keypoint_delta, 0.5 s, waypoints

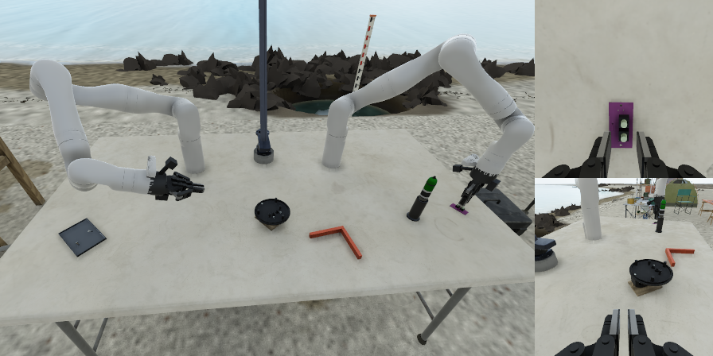R -225 570 658, 86 41 32, 35 0 -94, 8. L 798 686 752, -4 100 -2, 82 5 57, 26. Camera 741, 1 62 78, 100 -2 0

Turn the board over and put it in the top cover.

R500500500498500504501500496 L498524498507499503499499499
